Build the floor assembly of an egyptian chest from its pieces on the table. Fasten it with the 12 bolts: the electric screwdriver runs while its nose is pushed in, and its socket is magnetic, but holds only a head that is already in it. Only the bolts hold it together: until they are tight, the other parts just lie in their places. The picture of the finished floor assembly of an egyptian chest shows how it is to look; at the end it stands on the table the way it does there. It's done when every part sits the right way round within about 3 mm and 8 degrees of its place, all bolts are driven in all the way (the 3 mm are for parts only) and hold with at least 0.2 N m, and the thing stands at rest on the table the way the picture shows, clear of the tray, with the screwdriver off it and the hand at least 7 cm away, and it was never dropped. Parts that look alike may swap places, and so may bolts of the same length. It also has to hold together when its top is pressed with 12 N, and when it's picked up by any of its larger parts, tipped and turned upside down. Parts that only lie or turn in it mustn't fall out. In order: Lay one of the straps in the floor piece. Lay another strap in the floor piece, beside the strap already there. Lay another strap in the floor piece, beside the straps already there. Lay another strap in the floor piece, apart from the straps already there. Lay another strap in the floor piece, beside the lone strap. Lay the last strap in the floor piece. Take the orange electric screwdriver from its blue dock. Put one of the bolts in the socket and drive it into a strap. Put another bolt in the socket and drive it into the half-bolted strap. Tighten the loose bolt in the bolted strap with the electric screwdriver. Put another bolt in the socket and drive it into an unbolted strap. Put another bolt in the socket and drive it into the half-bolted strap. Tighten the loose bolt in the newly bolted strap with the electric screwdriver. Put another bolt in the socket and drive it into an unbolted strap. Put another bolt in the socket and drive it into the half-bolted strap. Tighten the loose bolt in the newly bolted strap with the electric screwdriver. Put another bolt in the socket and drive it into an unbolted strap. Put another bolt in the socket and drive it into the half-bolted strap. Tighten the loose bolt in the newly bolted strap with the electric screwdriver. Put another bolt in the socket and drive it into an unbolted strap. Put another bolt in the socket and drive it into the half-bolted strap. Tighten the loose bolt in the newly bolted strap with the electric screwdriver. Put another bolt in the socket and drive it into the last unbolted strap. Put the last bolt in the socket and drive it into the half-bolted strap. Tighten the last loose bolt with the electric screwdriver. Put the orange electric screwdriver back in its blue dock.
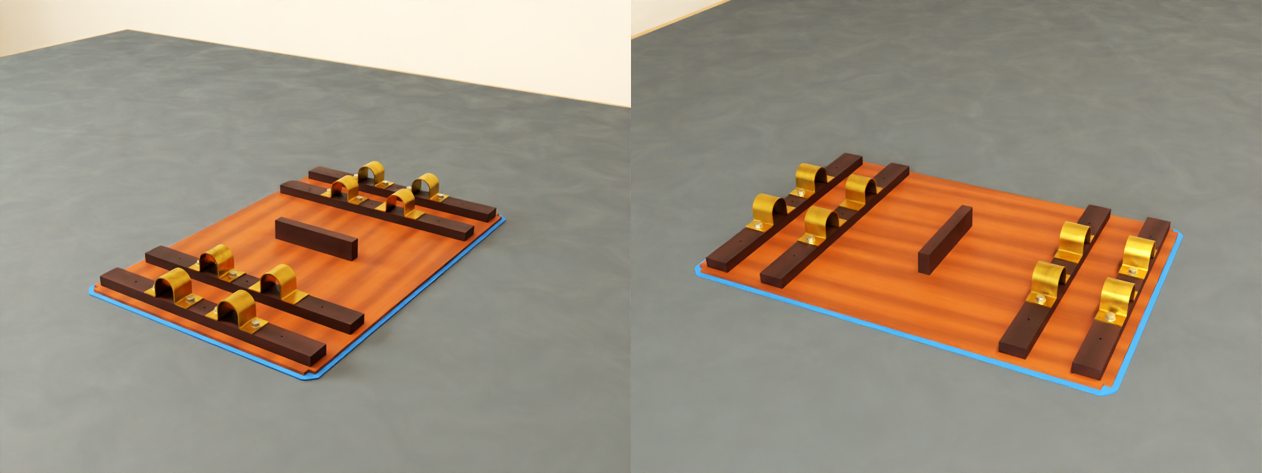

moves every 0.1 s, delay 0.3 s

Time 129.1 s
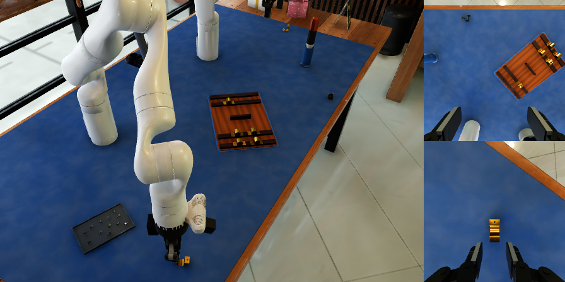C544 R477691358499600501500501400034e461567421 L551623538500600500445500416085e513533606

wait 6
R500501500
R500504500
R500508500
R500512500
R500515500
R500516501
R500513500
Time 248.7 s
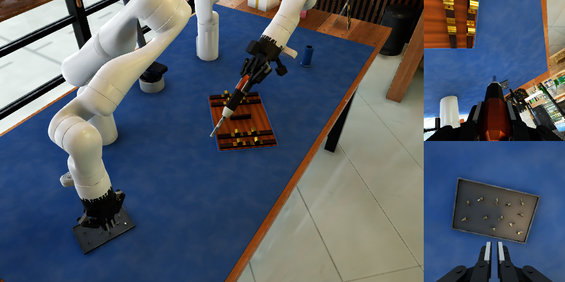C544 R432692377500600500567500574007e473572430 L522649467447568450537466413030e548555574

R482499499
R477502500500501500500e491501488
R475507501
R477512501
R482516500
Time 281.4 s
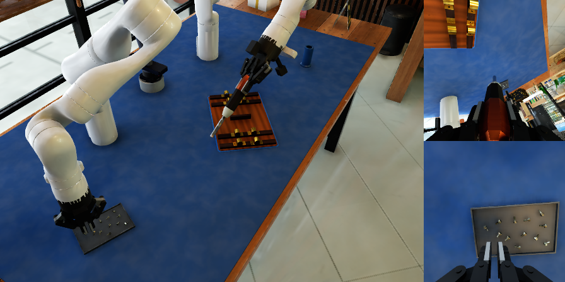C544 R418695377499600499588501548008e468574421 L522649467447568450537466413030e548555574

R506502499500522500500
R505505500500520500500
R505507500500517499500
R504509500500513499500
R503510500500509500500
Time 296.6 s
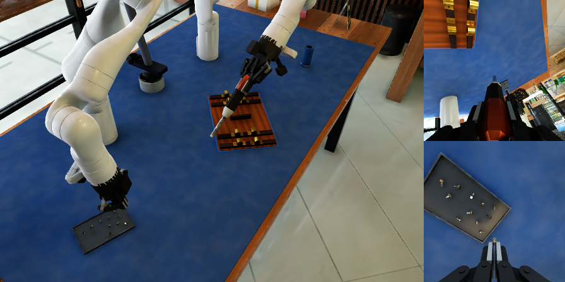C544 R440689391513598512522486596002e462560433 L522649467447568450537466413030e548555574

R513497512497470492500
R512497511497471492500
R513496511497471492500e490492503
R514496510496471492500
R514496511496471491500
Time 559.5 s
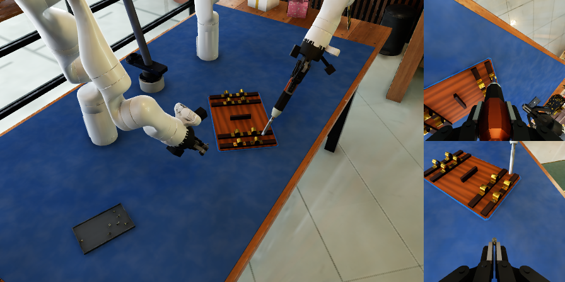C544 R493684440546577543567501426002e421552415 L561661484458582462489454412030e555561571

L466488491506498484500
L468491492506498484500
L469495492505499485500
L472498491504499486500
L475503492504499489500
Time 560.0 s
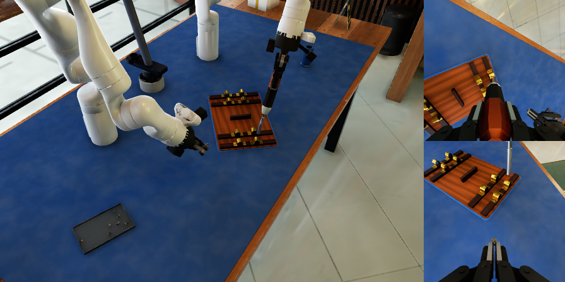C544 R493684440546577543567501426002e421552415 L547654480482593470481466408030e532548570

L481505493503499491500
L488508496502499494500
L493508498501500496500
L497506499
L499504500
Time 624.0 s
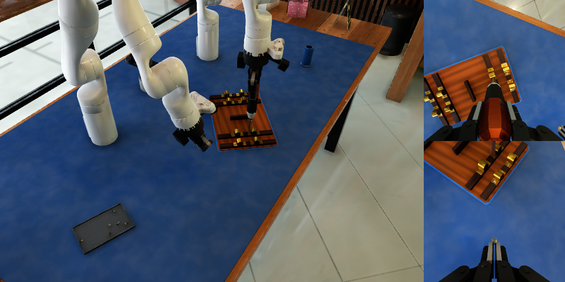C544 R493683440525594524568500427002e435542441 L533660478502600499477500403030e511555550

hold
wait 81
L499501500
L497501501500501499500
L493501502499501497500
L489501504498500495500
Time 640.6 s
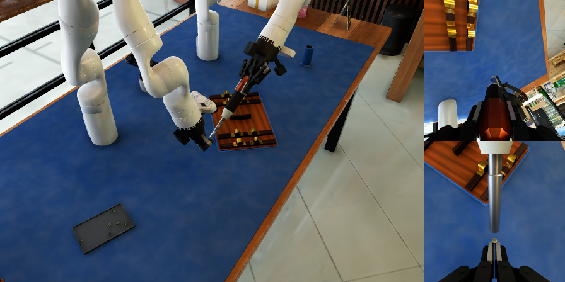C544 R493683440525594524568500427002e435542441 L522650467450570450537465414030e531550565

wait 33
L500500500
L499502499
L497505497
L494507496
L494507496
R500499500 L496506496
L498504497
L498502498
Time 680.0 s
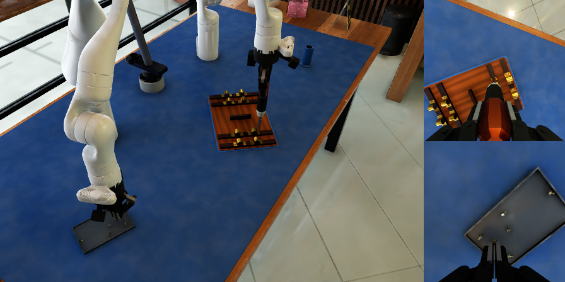C544 R435699390500600500401500513002e447552429 L540660479503600498477498403030e511554551

R520484516504475494500 L500506500
R523484518503471492500
R525486520503469491500 L500505501500500499500
R525488520503469490500e486493505
R524489519502470490500 L500505500
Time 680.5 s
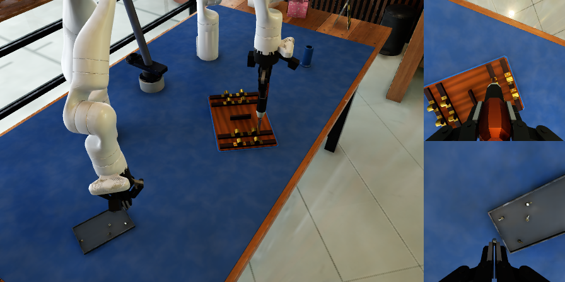C544 R442692395507600506402508480002e441547434 L540661479503600498477498403030e511554550

R524491518502471490500
R523492518501472489500
R523493518500473488500 L500505500
R522494518499474488500 L501505500
R522495518499474488500 L501506500
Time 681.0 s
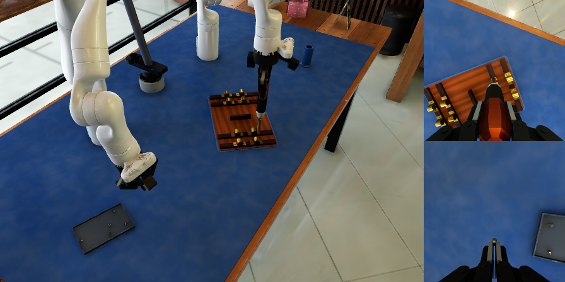C544 R455686406518597517430524432002e434543436 L540661479503600498477499403030e511555550

R522495517499475488500
R522496517498476487500
R520497517497477487500
R520499517497477487500 L500505501
R520500517497477487500
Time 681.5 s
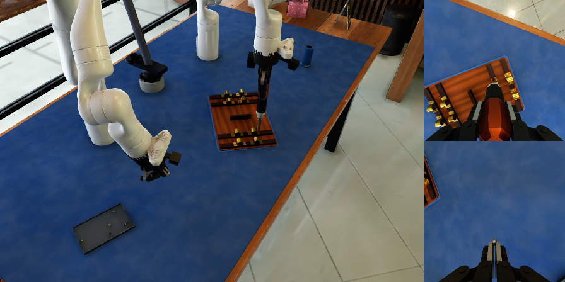C544 R466683415528593526476533409002e428543434 L540661479503600498477499403030e511555550

R520501516497478487500
R519500515496479486500
R519500515495480486500
R519501516495480486500
R519502515495481486500
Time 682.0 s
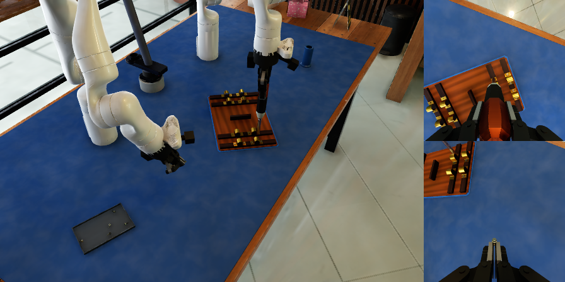C544 R477683424536587534523527407002e425545429 L540661479503600498477498403030e511554550

R517503514495482486500
R516502515496485488500
R515501516496488490500e501507489
R514501516497492493500
R512501514498495496500
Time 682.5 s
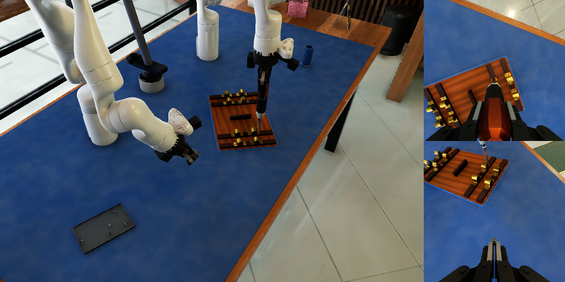C544 R487684432544580541559509420002e422549420 L540662479503600498477498403030e511554550

R508501511
R505500507500499499500
R503500504
hold
R500500500
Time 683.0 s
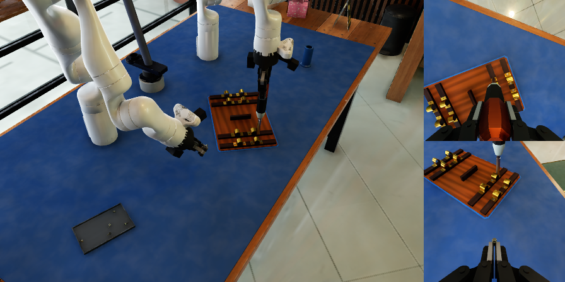C544 R493684439546578543568500427002e423551417 L540661479504600498477498403030e511554550

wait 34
L500504500
L498501500
L498500500500500501500
L502500501500500503500
L508501502499500508500
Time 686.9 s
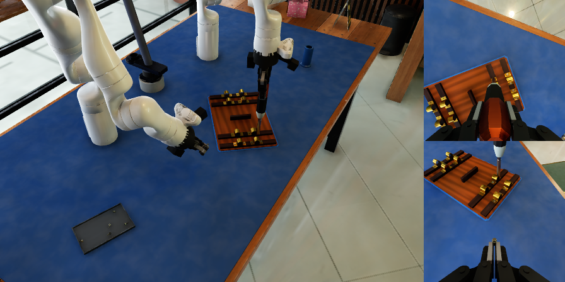C544 R493684440547577543568500427002e423552417 L540661479504600498477499403030e511554550

L516503503499500513500
L522504503499500516500
L525506503498500518500
L526508504497500519500
L527510504497500519500
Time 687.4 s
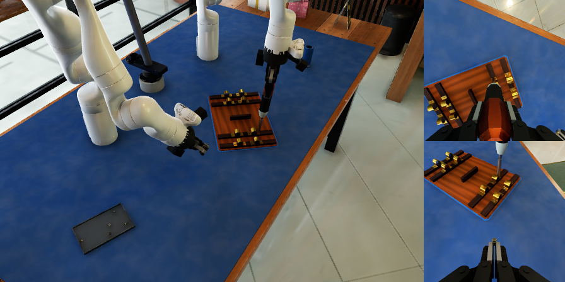C544 R493684440546577543568500427002e423552417 L546661480491599496477494403030e518556551

L525511503498500518500
L522512502498500517500
L519511502498500515500
L515510503498500512500
L511505502499500509500
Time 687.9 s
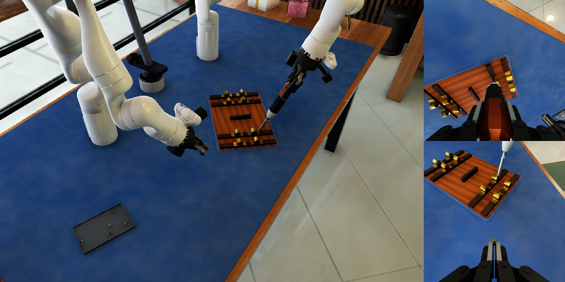C544 R493684440546577543568500427002e423552417 L560665482458590492481483403030e546571550

L506499501
L504493501
L502490500
L502492500
L501495500
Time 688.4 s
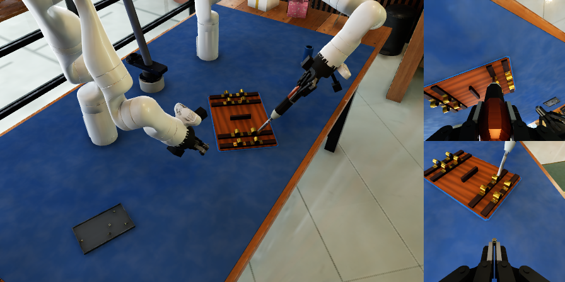C544 R493684440546577543568500427002e423552417 L566668483443582490485478404030e561587549

hold
L500498500499500501500
hold
hold
hold
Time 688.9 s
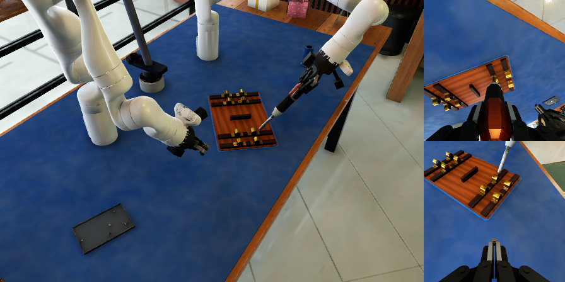C544 R493684440547577543568500427002e423552417 L567666483444582490485478404030e561587549

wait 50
L501498500
L501496500
L500492499501500500500
L499488498501500498500
L495483496502501495500
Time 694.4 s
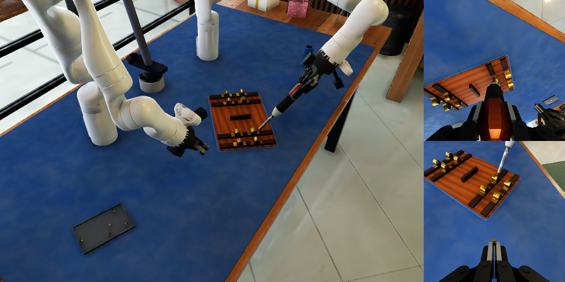C544 R493684440547577543568500427002e423552417 L567666483443582490485477404030e561586550

L489480495503501493500
L479479491505502490500
L472482488507502486500
L464485485509502483500e446479479
L461488483509502481500
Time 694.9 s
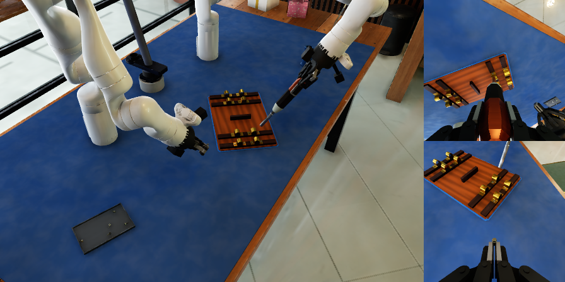C544 R493684440546577543568500427002e423552417 L565659482448585493483481403030e557583548

L459492482509503481500
L460497483509503481500
L465502486508502483500
L471507489506501486500
L481509493504501490500
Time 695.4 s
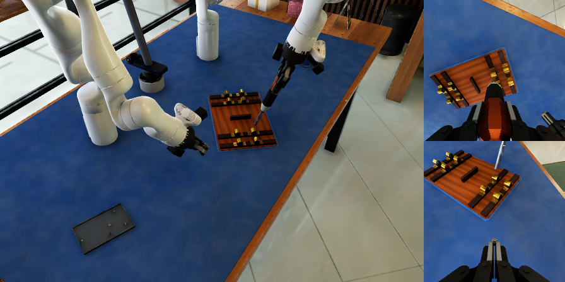C544 R493684440546577543568500427002e423552417 L547652474476597508477503403030e531574538

L488509495502501495500
L495507498501500497500
L498505499
hold
L500500500
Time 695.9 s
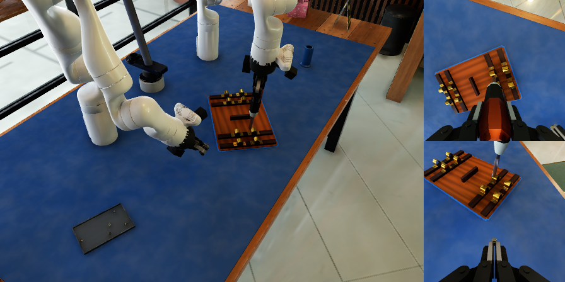C544 R493684440547577543568500427002e423552417 L534656468499598519476518404030e513577529

hold
hold
hold
hold
L500499500501500500500
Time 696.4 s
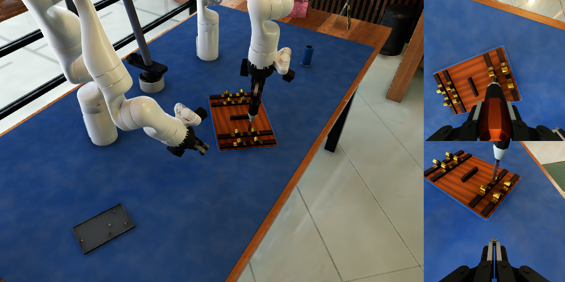C544 R493684440547577543568500427002e423552417 L533658468500598519477518404030e513578529

hold
hold
hold
hold
hold
hold
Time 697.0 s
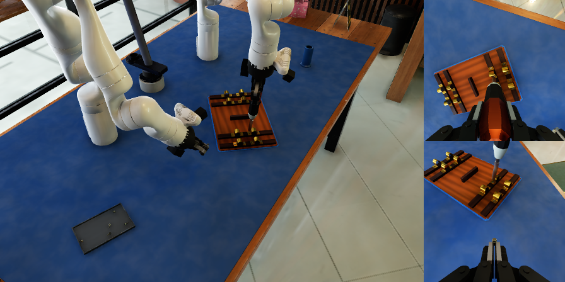C544 R493684440547577543568500427002e423552417 L533658468500598519477519405030e513578528

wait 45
L500501500
L500504500
L499506500
L499506500
L499505500
L500503500
L500501500
L500501500
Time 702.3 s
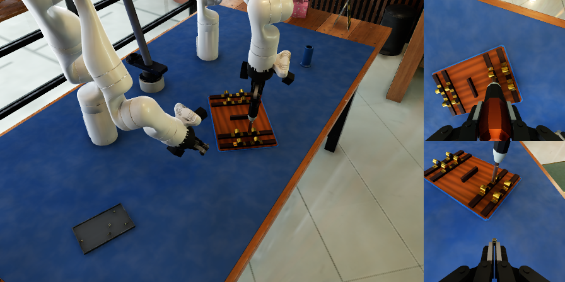C544 R493684440547577543568500427002e423552417 L533660468500598520477519405030e513578528

L500501502
L500501504499500500500
L500500506498500500500
L500499507496500500500
L499500511494500499500
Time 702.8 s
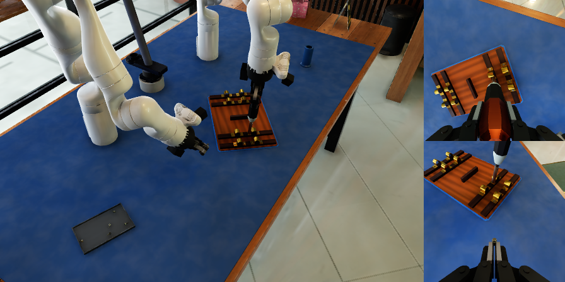C544 R493684440547577543568500427002e423552417 L533661468500598520477519405030e512578528

L498499514492500499500
L497499516490500499500
L498499517490500499500
L499501512492500499500
L500503504
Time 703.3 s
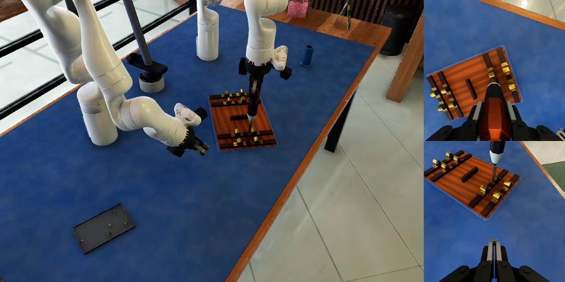C544 R493684440547577543568500427002e423552417 L533660473501600509477509403030e509564539

L500504499
L500503499
L500506500
L500507500
hold
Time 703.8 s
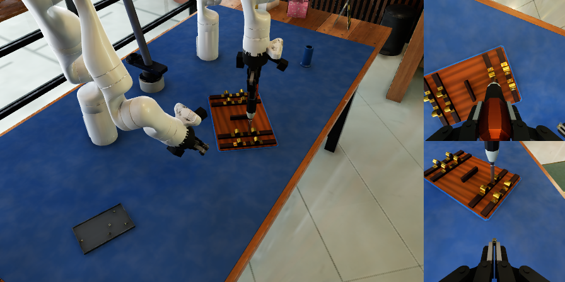C544 R493684440546577543568500427002e423552417 L532660478503600499477500403030e507555549

L500506500
hold
hold
hold
hold
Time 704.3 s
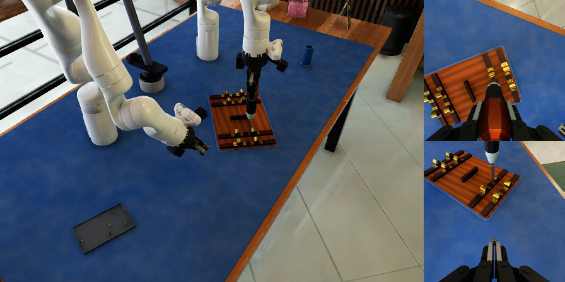C544 R493684440547577543568500427002e423552417 L532661478503600499477499403030e507554549

hold
hold
hold
hold
hold
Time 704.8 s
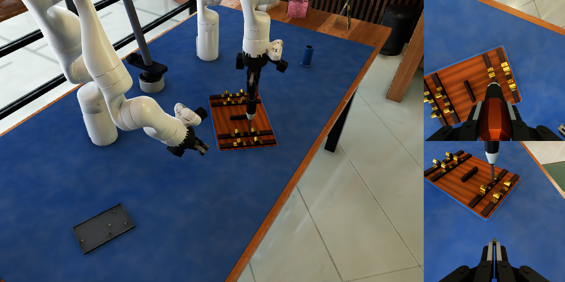C544 R493684440547577543568500427002e423552417 L532662478503600499477499403030e507554549

hold
hold
hold
hold
hold
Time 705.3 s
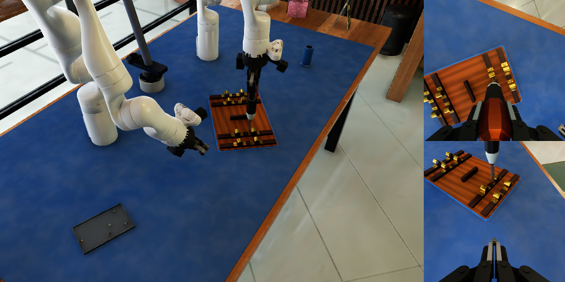C544 R493684440547577543568500427002e423552417 L532662478503600499477499403030e508554549

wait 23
L500504500
L499501501
L497499502
L493500503499500497500
L488502505498500493500
L481503508496500489500e467488514
L479504510495500488500
L478505510495500487500
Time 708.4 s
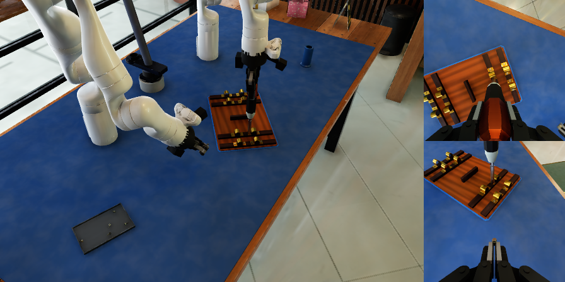C544 R493684440547577543568500427002e423552417 L531661479505600497477498403030e506553551

L478507509496501487500
L479509509495500487500
L481510508495500488500
L482510507496500489500e457508503
L482512507496500489500
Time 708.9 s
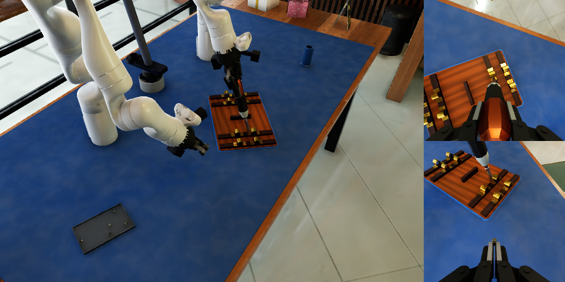C544 R493684440547577543568500427002e423552417 L520663483531594486476494403030e485547560

L483513507496500490500
L485511505497500491500
L491505503498500495500
L496498501
L498494501
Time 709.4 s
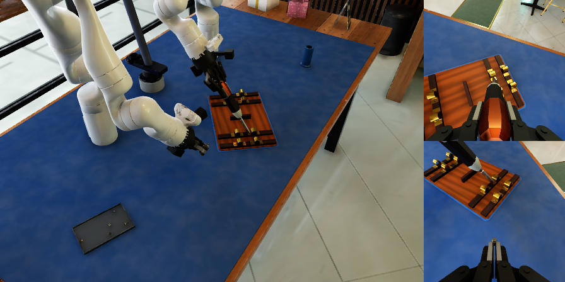C544 R493684440547577543568500427002e423552417 L510668487554581477474490404030e459551564

L498492501
L497494500
hold
hold
hold
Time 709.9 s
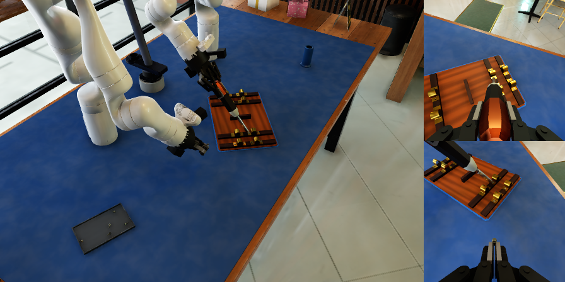C544 R493684440546577543568500427002e423552417 L507668489557578476473490404030e455552566

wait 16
L500498500
L499496500
L498493500499500500500
L498488500498499502500
L500482500497499505500e513487514
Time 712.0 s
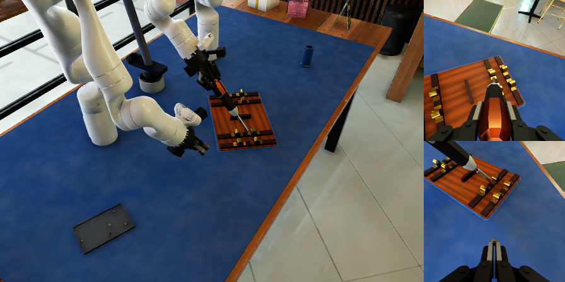C544 R493684440547577543568500427002e423552417 L507667489557578476473490404030e455552566

L503476498495499510500
L505473497493499515500
L508473494491498519500
L509474492490497521500
L510478492491497520500
